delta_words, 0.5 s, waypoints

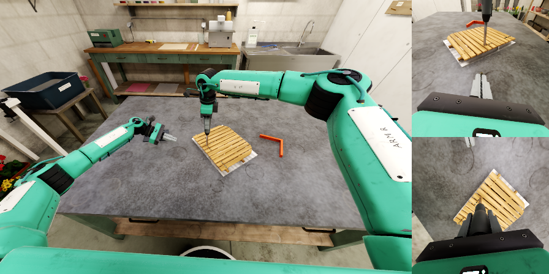R 8 411 520, 1 100 0, 12 0 99, 34. L -177 545 546, 89 45 -4, -12 16 -98, 2. Base. Camera 600, 0 69 72, 100 0 0

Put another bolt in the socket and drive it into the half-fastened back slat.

R down 4 tipaway 0 close 10 L right 50 up 6 near 33 tipnear 10 ccw 2 tipright 15 close 2 B500500500
